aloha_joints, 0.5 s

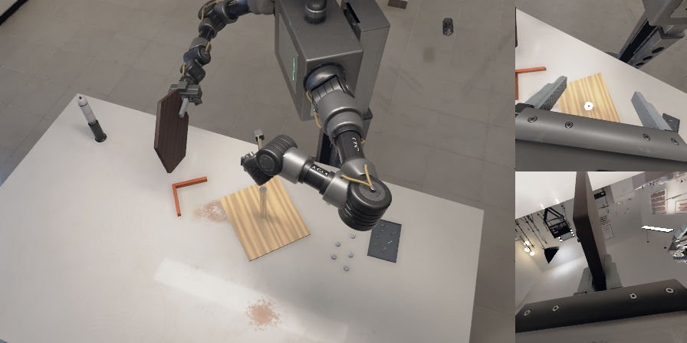R joints 49 39 -76 113 1 -2 62, 524 0 242, 38 92 -1, -92 38 10, 13. L joints -33 98 47 137 -66 47 -133, 285 325 311, -22 -60 -77, -94 34 0, 110. Torso joints 734. Base. Camera 461 1077 1402, -11 -55 -83, -97 23 -3
[-0.571, 1.708, 0.824, 2.383, -1.156, 0.819, -2.328, 1.00, 0.863, 0.677, -1.328, 1.967, 0.021, -0.041, 1.086, 0.12, 0.734, 0.000, 0.000, 0.000]

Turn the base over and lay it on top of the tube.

[-0.569, 1.707, 0.825, 2.385, -1.157, 0.819, -2.326, 1.00, 0.779, 0.571, -1.323, 2.061, 0.033, -0.192, 1.499, 0.00, 0.734, 0.000, 0.000, 0.000]
